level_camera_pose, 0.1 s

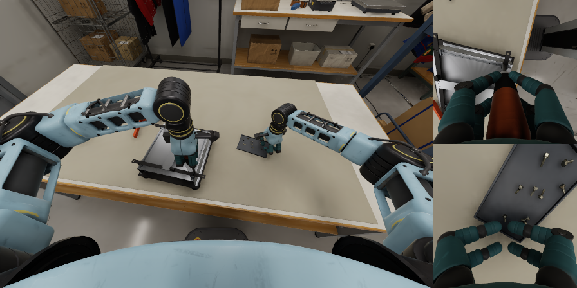R 248 594 392, 0 100 0, -24 0 97, 8, tips 19 -12 109, 19 12 109, -19 12 109, -19 -12 109. L -85 403 223, -1 100 -2, 0 -2 -100, 10, tips 19 13 130, 19 -13 129, -19 -5 129, -19 5 129. Base. Head 0 55. Camera 607, 0 82 57, 100 0 0
R562649348500600500476500597008t500500500i500500500m500500500r500500500 L479601306499600498500498400010t500500500i500500500m500500500r500500500 B500500500 E500500

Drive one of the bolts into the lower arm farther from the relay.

L479601306499600497500497400000t497476487i512538473m501541456r500462466
